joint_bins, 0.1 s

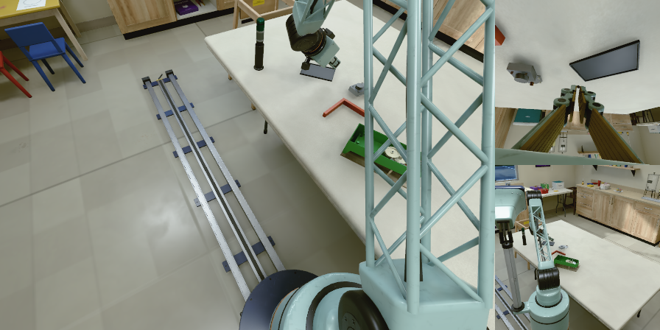R joints -6 47 105 -99 40 -31, 969 -115 82, 52 -57 -63, 78 61 9, 6. Torso joints 7. Base. Head 2 57. Camera 50 213 664, 55 2 -84, 4 -100 0

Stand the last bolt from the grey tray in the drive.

132 124 124 157 121 115 9 128 128 128 128 128 128
